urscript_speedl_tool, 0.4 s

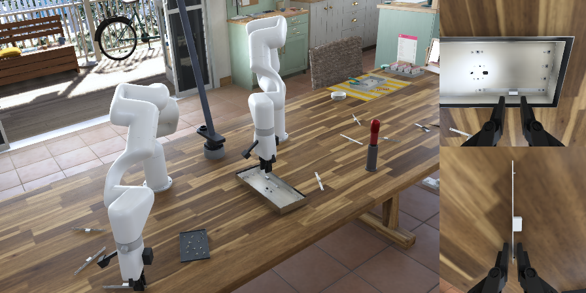R -320 895 893, 0 100 0, 7 0 100, 13. L 118 841 1434, 0 100 0, -49 0 87, 24. Camera 920, -4 46 89, 100 8 0

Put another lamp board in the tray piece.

speedl(in_tool([0.000, 0.000, 0.000, 0.00, 0.00, 0.00]), a=5) # right
rq_move(255) # right
speedl(in_tool([0.000, 0.000, 0.000, 0.00, 0.00, 0.00]), a=5) # left
rq_move(186) # left
